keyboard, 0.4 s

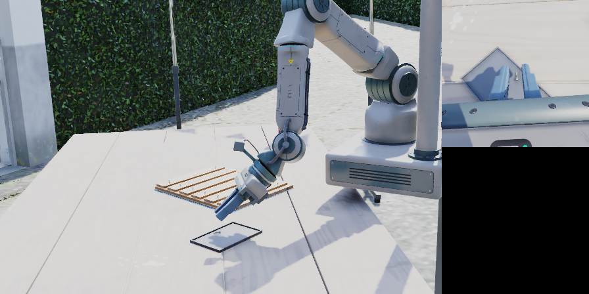R -23 520 1388, -74 67 -7, -10 0 100, 18. Base. Camera 574, -1 25 97, 100 4 0

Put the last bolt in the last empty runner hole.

> f15 s3 j1
